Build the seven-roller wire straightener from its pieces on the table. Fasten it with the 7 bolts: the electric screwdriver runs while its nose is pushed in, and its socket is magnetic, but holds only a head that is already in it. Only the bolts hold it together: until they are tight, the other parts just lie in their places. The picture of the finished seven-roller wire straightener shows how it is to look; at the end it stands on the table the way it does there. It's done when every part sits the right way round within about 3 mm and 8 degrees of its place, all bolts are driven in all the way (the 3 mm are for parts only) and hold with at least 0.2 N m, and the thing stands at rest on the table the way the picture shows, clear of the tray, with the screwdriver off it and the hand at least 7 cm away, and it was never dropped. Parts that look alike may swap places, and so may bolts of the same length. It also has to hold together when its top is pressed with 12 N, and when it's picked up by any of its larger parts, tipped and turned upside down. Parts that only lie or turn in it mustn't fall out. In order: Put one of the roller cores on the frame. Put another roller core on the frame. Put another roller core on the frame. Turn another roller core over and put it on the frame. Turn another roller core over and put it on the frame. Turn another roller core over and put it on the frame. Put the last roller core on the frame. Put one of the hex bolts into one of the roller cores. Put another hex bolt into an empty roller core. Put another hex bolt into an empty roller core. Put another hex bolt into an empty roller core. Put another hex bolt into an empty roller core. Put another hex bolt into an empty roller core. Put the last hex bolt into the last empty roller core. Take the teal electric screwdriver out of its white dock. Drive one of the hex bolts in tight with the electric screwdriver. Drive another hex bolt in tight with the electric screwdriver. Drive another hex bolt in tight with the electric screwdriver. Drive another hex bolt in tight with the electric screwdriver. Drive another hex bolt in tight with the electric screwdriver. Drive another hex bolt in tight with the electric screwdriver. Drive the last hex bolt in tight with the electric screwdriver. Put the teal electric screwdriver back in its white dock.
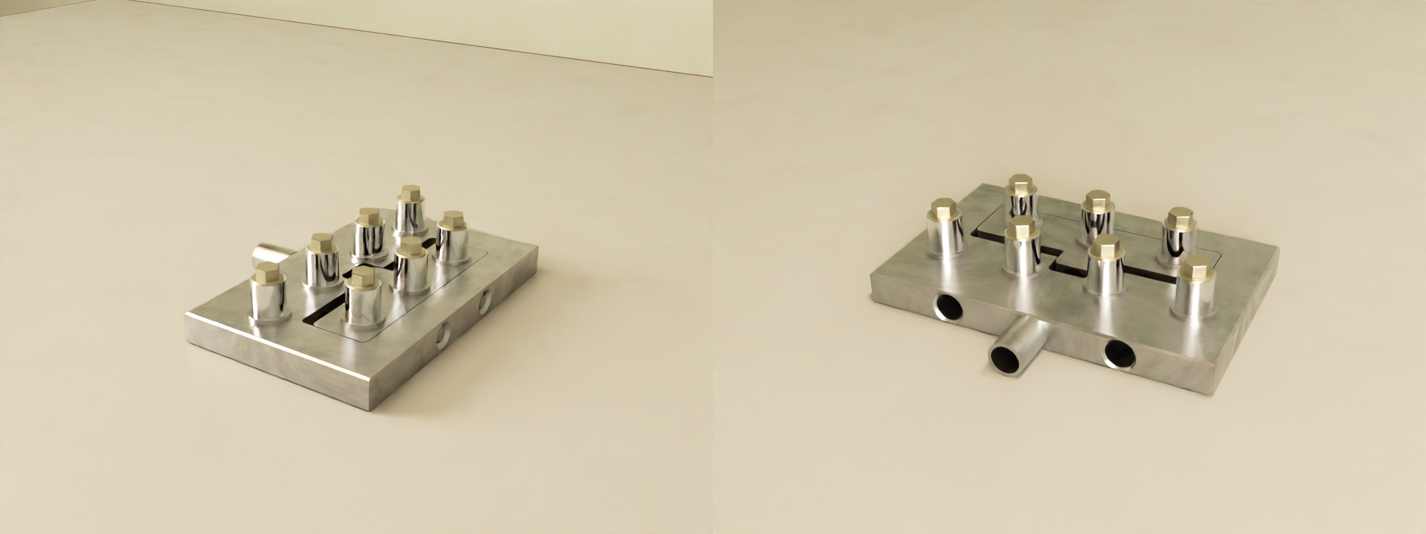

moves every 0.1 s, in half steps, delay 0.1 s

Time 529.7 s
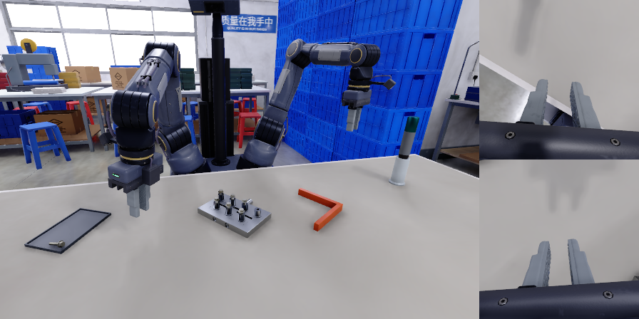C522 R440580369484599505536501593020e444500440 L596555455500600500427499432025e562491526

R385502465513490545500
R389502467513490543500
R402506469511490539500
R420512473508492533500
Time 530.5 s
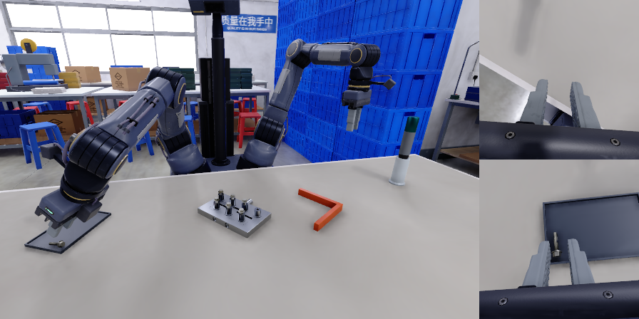C522 R404583357439577516525500597020e449517422 L596555455500600500427500432025e562491526

hold
hold
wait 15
R498500502500500500503
R498508502
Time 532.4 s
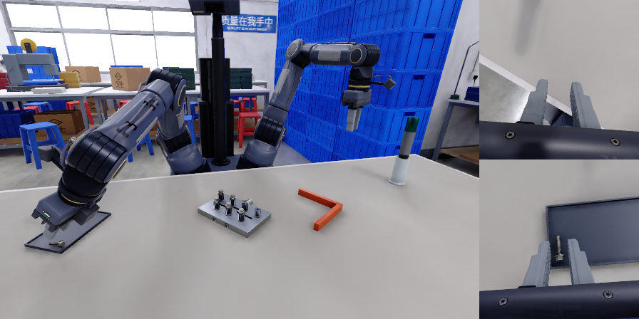C522 R403583357438577516525501597020e449518422 L596555455500600500427500432025e562491526

R498520502
R500530500500498500500
R500530500500498500495
R500522500
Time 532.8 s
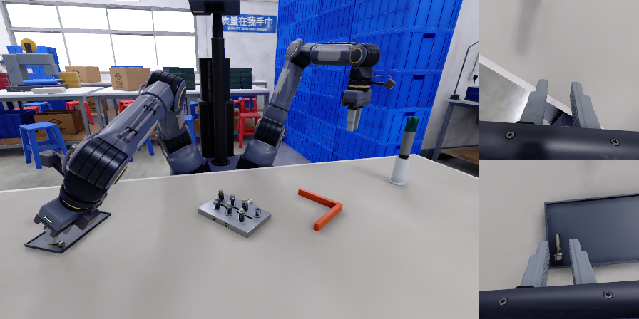C522 R403587357438577516525500597023e449519421 L596555455500600500427500432025e562491526

R498514500
R498508500498500500505
hold
R500500502500500500500
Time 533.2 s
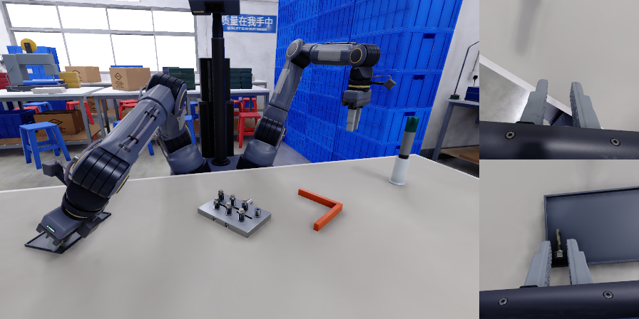C522 R403590356437576515524501597017e450520420 L596555455500600500427499432025e562491526

R500500502500500500482
hold
hold
hold
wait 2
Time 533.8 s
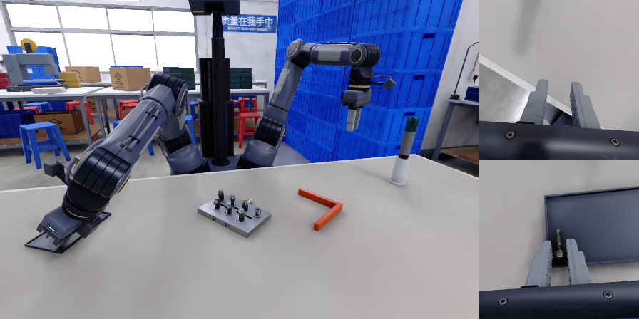C522 R403590356437576515524501597014e450520420 L596555455500600500427500432025e562491526

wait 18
R498496502
R500486502
R502472502
R508464503500498496500
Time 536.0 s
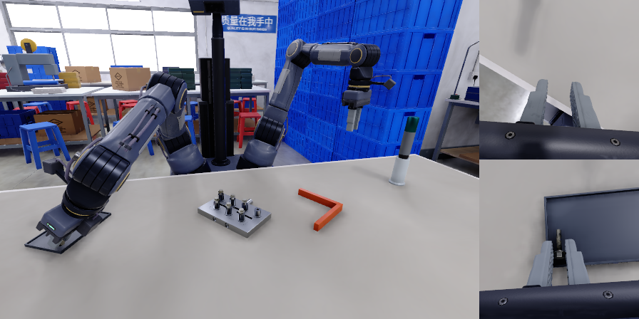C522 R403589356437576515524501597014e450519421 L596555455500600500427500432025e562491526

R519464506499494492500
R537470508499488488500
R555480510498484484500
R574486510497480476500
